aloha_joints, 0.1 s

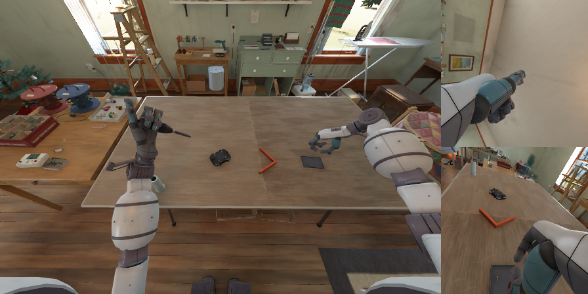R joints 45 49 -12 69 85 -90 -63, 655 -532 861, -18 7 -98, 50 86 -3, 3, tips 24 41 133, 27 75 135, 9 55 93. L joints 13 6 8 117 148 -55 2, 492 185 1217, -29 -64 71, -91 -4 -41, 0, tips 87 -116 98, 31 -60 102, 7 -55 95. Torso joints 521. Base. Head 0 50. Camera 163 0 1490, 64 0 -77, 0 -100 0
[0.220, 0.109, 0.141, 2.050, 2.586, -0.954, 0.031, 0.00, 0.087, -0.116, 0.098, 0.031, -0.060, 0.102, 0.007, -0.055, 0.095, 0.781, 0.853, -0.217, 1.200, 1.482, -1.566, -1.092, 0.02, 0.024, 0.041, 0.133, 0.027, 0.075, 0.135, 0.009, 0.055, 0.093, 0.521, 0.000, 0.000, 0.000, 0.000, 0.874]

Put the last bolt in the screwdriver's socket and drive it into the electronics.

[0.226, 0.111, 0.140, 2.049, 2.582, -0.949, 0.033, 0.00, 0.083, -0.118, 0.099, 0.031, -0.059, 0.098, 0.007, -0.054, 0.091, 0.780, 0.854, -0.216, 1.200, 1.483, -1.565, -1.093, 0.03, 0.024, 0.041, 0.134, 0.026, 0.075, 0.136, 0.009, 0.055, 0.093, 0.521, 0.000, 0.000, 0.000, 0.002, 0.876]
